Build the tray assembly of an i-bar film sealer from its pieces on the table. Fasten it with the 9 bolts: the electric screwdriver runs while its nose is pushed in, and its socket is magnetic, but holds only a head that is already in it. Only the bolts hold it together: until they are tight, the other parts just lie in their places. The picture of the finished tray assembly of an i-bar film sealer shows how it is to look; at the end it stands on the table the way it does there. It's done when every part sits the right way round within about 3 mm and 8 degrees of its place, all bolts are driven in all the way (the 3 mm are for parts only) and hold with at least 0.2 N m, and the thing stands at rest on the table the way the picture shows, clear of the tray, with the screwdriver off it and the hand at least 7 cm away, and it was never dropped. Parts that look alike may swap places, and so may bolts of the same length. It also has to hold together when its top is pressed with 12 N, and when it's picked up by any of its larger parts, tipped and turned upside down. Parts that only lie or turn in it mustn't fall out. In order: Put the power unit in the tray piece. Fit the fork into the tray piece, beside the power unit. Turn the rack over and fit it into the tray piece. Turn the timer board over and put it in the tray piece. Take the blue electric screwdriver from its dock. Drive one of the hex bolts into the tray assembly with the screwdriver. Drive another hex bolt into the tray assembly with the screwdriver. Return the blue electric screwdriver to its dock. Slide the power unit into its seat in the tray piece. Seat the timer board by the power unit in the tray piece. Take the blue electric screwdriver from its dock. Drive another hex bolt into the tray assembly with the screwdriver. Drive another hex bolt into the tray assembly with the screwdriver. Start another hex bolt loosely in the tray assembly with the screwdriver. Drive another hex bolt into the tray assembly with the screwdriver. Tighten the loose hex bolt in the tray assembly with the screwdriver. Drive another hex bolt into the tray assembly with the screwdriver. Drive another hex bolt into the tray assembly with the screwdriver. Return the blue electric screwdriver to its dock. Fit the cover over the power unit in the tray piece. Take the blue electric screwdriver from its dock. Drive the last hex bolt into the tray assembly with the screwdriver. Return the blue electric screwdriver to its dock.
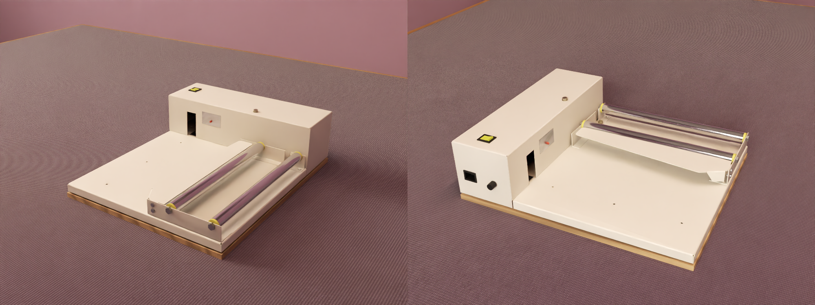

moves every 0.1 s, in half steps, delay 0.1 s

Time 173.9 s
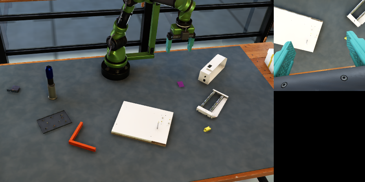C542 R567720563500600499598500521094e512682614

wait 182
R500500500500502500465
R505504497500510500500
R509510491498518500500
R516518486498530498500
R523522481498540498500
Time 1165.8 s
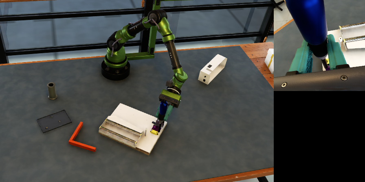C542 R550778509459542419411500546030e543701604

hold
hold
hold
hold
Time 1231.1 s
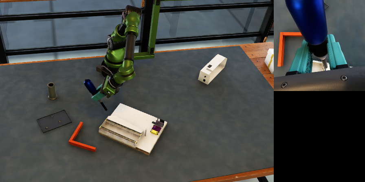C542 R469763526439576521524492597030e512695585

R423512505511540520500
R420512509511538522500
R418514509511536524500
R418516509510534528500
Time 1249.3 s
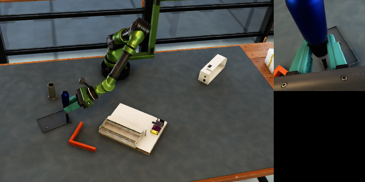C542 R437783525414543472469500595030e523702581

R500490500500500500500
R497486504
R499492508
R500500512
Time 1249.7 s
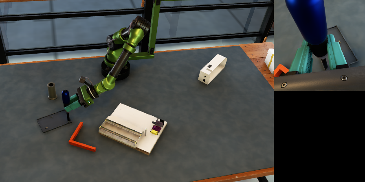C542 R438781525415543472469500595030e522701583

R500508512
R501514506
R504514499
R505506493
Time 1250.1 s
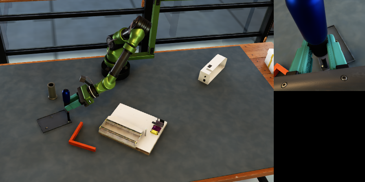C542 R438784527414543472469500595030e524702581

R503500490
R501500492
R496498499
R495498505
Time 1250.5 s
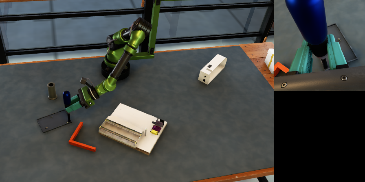C542 R438784525414543472469500595030e523703581

R493494507
R496486501500500498500
R490486499503502490500
R477490495507504479500
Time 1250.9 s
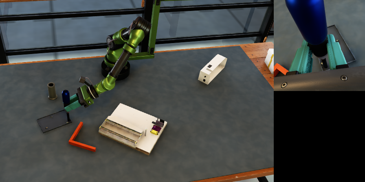C542 R437782526415545472469500595030e521700583

R465496491511504467500
R457502490512504459500
R453508489512506455500
R455512490512506455500
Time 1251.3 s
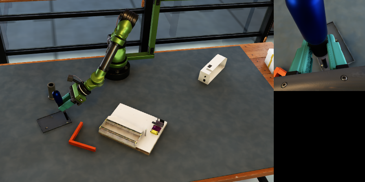C542 R429782524429568480473500596030e498692585

R454518494511504453500
R454522497511504453500
R456526500511506451500
R458532498511506451500
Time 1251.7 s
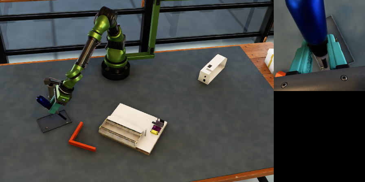C542 R419787523457590490477500597030e475696584

R462534499509504451500
R468536499509504453500
R474534500508504459500
R482528499505504466500
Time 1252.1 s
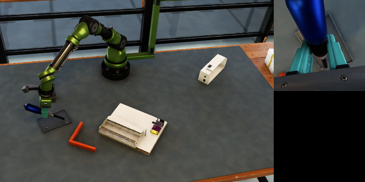C542 R411795523493600499481500598030e456710580

R490518501503504478500
R496508501501502490500
R498500500
hold
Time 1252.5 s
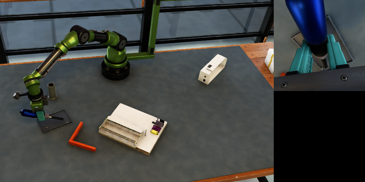C542 R409799523508600501483500599030e451716579

hold
hold
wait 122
R503500496
R505504491
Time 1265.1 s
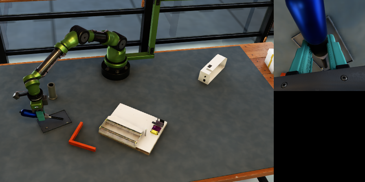C542 R409799522507600501483500599030e451716579

R510506487
R514510486500498500500
R514510488
R511506492
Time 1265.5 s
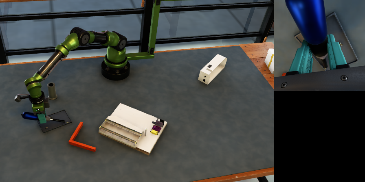C542 R412801520507600501482500598030e452717577

R510504497
R508502501
R508502501
R508502501
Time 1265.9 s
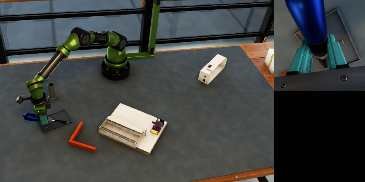C542 R414801520508600502482500598030e453717577

R508502501
R508502501
R508502501
R510502503
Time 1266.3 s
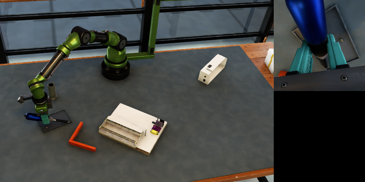C542 R415801521508600502482500598030e453715578

R510502503
R508502501
R508502501
R510502503
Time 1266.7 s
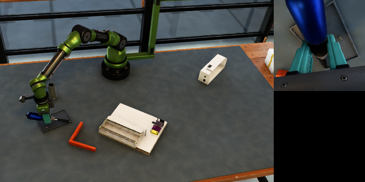C542 R416801521508600502482500598030e454714578

R510502503
R510504503
R510504503
hold
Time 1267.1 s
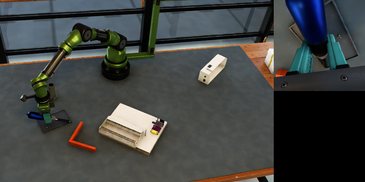C542 R417801522507600501483500599030e455712579

R508504501
hold
hold
R508504501
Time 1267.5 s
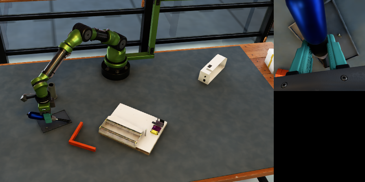C542 R417801522507600501483501599030e455712579

R506502501
R504502501
R498500500
R492498499
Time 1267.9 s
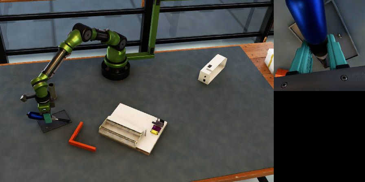C542 R417801522507600501483500598030e454713579

R486494500
R477490507
R476488511
R480486509
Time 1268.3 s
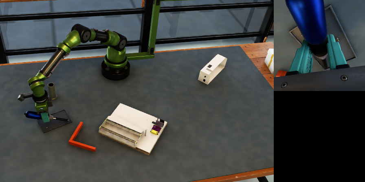C542 R413800523508600501483500598030e453714579

R487490506
R493494503
hold
hold
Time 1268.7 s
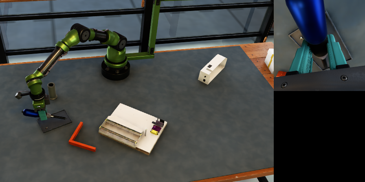C542 R411799524507600501483500598030e452714580

R500498500
hold
hold
hold
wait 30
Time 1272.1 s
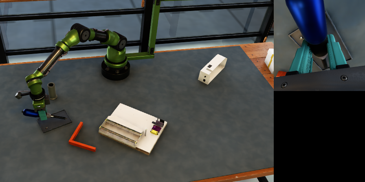C542 R411799524508600501483500598030e452713580

hold
hold
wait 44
R500496500
R502488498
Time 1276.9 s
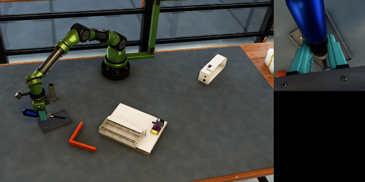C542 R411799524508600501483500598030e452713580

R508476497498498502500
R519464495493496503500
R532458490491492507500
R549454483487488508500
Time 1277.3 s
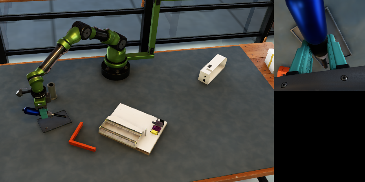C542 R414793523506600498480503598030e456707583

R564454479482484512500
R572458476480482513500
R578460475480482515500
R584460476479482517500
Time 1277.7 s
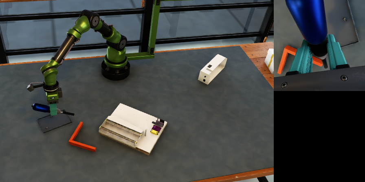C542 R429784518497599485468514594030e467695590

R586460478479480517500
R584462478479480517500
R582466475479480519500
R584470476479480521500
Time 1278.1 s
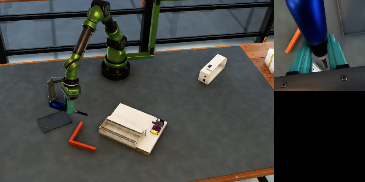C542 R448776513487594468452523585030e479686598

R588472476481482523500
R590472474481482523500
R590474474481482523500
R590476476480484525500
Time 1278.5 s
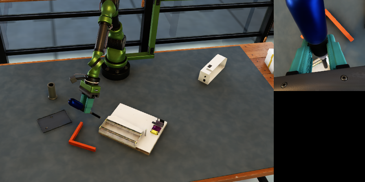C542 R467770508478584451436525573030e490683603

R592478475482484526500
R593480473482484526500
R591482472482486528500
R593484473482486530500
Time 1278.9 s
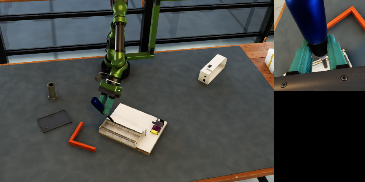C542 R488765502469571437423520561030e501683603

R593488473482486530500
R591492472482486530500
R585496474484488528500
R572506480486492524500
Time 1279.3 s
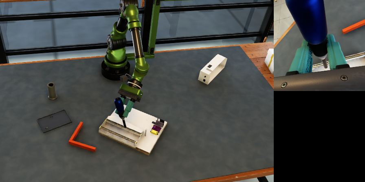C542 R508763497462554425414509550030e512687598

R559516486489494521500
R540524491494494513500
R523528495497496508500
R508526497
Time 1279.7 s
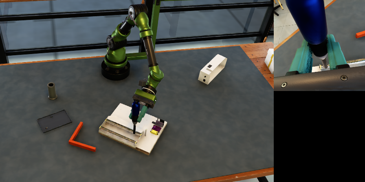C542 R519768494459543420411501546030e520692593

R504520501
R500510500
hold
hold
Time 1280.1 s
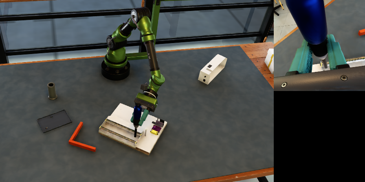C542 R520771494459543419411500546030e522694592

hold
hold
hold
hold
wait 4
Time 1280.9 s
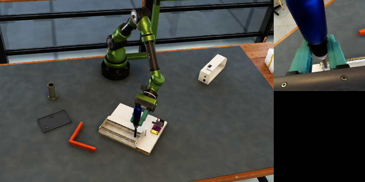C542 R520771493459543420411500546030e522694592

hold
hold
hold
hold
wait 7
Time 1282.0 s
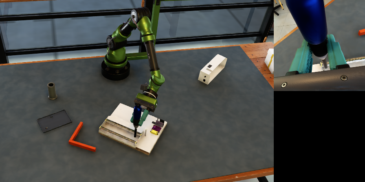C542 R520771493459543420411500546030e522694592

hold
hold
hold
hold
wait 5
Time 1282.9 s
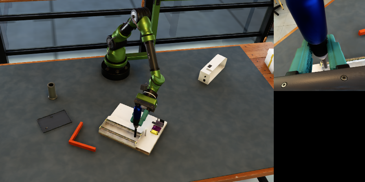C542 R520771493459543420411500546030e522694592

hold
hold
hold
hold
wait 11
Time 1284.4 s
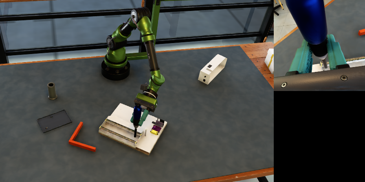C542 R520771493459543420411500546030e522694592

hold
hold
hold
hold
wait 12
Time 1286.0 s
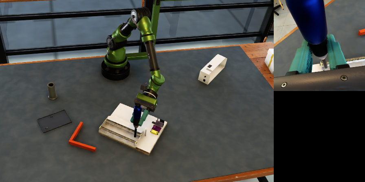C542 R520771493459543420411500546030e522694592

hold
hold
hold
hold
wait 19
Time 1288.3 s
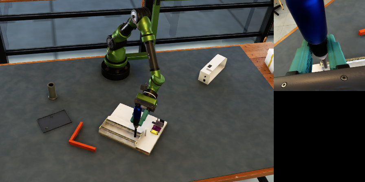C542 R520771493459543420411500546030e522694592

hold
hold
hold
hold
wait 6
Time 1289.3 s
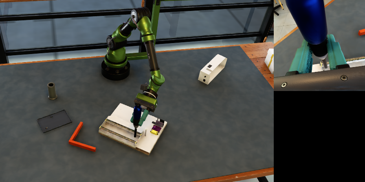C542 R520771493459543420411500546030e522694592

hold
hold
hold
hold
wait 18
